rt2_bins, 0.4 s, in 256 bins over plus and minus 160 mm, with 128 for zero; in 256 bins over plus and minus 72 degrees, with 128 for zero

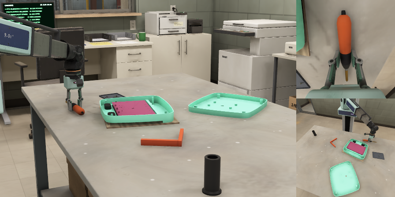R 490 495 18, 0 0 -100, -100 -6 0, 30. Base. Camera 56 -1239 473, 40 89 -23, 91 -41 -1

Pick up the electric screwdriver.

0 140 126 164 120 125 131 252 128 128 128
